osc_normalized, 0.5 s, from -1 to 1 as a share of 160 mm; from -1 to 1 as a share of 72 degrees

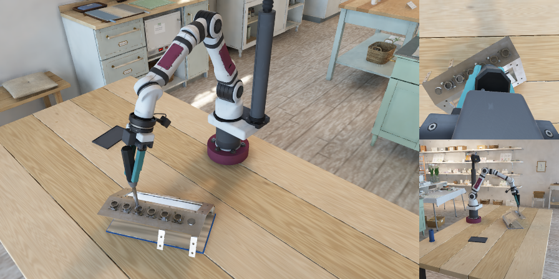R 487 57 236, 36 -2 -93, -11 -99 -2, 28. Camera 838 678 850, -59 -55 -59, -68 73 0

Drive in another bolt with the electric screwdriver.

[0.004, 0.004, -0.026, -0.008, 0.003, 0.000, 1.00]
